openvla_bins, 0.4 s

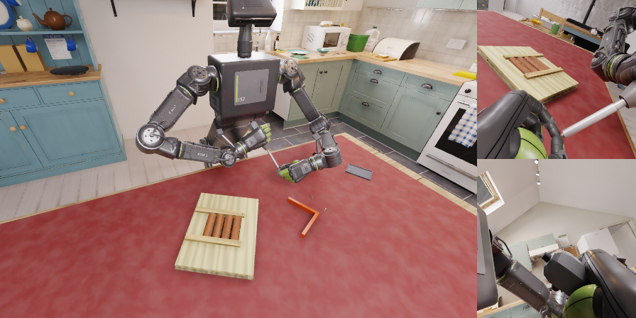R 111 -135 977, 49 -41 77, 68 -37 -63, 0, tips 16 41 122, 17 68 124, 6 43 78, -10 38 74, -22 36 71. L 169 48 952, -70 12 70, 60 -43 67, 0, tips 19 -40 106, 19 -53 108, 7 -45 63, -10 -43 56, -22 -42 50. Base. Camera 681, 3 -81 -58

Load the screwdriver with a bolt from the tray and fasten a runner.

128 128 128 128 128 128 1 128 128 128 128 128 128 128 128 128 128 128 128 128 128 128 125 124 126 128 128 128 0 127 128 128 128 128 128 128 128 128 128 128 128 128 128 128 128 128 128
